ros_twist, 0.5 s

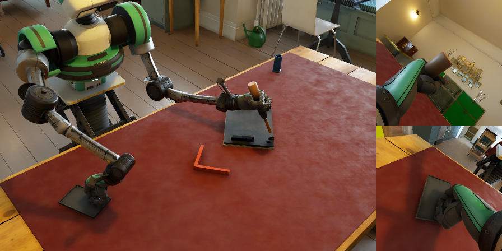R 518 -292 759, 4 -22 -98, -99 -16 0, 0, tips 17 39 106, 19 52 108, 7 43 74, -10 40 66, -21 39 59. L 699 322 980, 85 -49 18, -40 -84 -37, 0, tips 14 -49 121, 23 -43 123, 5 -46 123, -9 -33 64, -21 -36 65. Base. Camera 1409 -653 1720, -62 54 -58, 66 75 0

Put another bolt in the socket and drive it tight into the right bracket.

right_twist: {linear: {x: 0.000, y: 0.001, z: 0.024}, angular: {x: 0.01, y: 0.00, z: -0.07}}
right_gripper: {position: 0.000}
right_thumb: {thumb_x: 0.000, thumb_y: 0.002, thumb_z: 0.000}
right_index: {index_x: 0.000, index_y: 0.000, index_z: 0.000}
right_middle: {middle_x: 0.000, middle_y: 0.000, middle_z: -0.005}
right_ring: {ring_x: 0.000, ring_y: 0.000, ring_z: -0.006}
right_little: {little_x: 0.000, little_y: 0.002, little_z: -0.005}
left_twist: {linear: {x: 0.000, y: 0.000, z: 0.000}, angular: {x: 0.00, y: 0.00, z: 0.00}}
left_gripper: {position: 0.000}
left_thumb: {thumb_x: 0.000, thumb_y: 0.000, thumb_z: 0.000}
left_index: {index_x: 0.000, index_y: 0.000, index_z: 0.000}
left_middle: {middle_x: 0.000, middle_y: 0.000, middle_z: 0.000}
left_ring: {ring_x: 0.000, ring_y: 0.000, ring_z: 0.000}
left_little: {little_x: 0.000, little_y: 0.000, little_z: 0.000}
cmd_vel: {linear: {x: 0.000, y: 0.000}, angular: {z: 0.000}}
